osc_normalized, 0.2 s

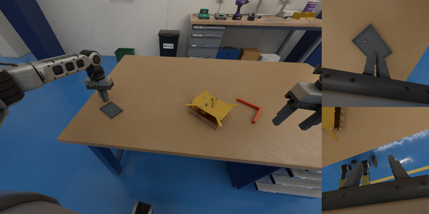R 419 -300 212, 0 0 -100, 0 -100 0, 60. L 508 410 81, -9 -2 -100, -21 98 0, 6. Base. Head 14 45. Camera 119 19 496, 69 17 -71, 24 -97 0

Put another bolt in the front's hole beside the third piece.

[0.000, 0.000, 0.000, 0.000, 0.000, 0.000, -0.09, -0.001, 0.001, 0.101, 0.000, 0.000, 0.000, 0.99, 0.000, 0.000, 0.000, 0.000, 0.000]
